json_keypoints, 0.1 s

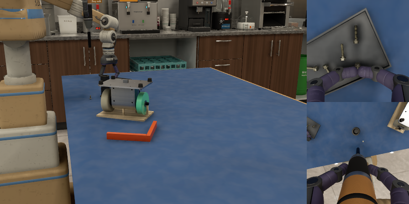R 295 -53 1118, 0 0 -100, -26 -96 0, 30, tips 0 -24 146, 0 23 146. L 418 233 763, 0 0 -100, -95 -32 0, 0, tips 0 7 130, 0 -7 130. Base. Camera 155 -1482 1139, 27 92 -27, 96 -28 0
{"right": {"points": [295.1, -53.3, 1238.2, 301.4, -29.0, 1118.3, 288.3, -77.0, 1118.1], "thumb": [0.0, -23.5, 146.1], "index": [0.0, 22.8, 146.5]}, "left": {"points": [418.3, 232.5, 882.6, 409.0, 229.4, 762.6, 428.0, 235.7, 762.6], "thumb": [0.0, 7.3, 129.7], "index": [0.0, -7.5, 130.3]}, "base": [0.0, 0.0, 0.000]}

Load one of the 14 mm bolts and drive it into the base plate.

{"right": {"points": [295.0, -53.1, 1239.5, 299.4, -35.7, 1119.5, 290.2, -69.7, 1119.5], "thumb": [0.0, 1.5, 135.4], "index": [0.0, -12.2, 129.4]}, "left": {"points": [418.7, 233.6, 889.8, 409.4, 230.3, 769.8, 428.4, 236.6, 769.8], "thumb": [0.0, 1.4, 125.8], "index": [0.0, 2.5, 124.4]}, "base": [0.0, 0.2, 0.000]}
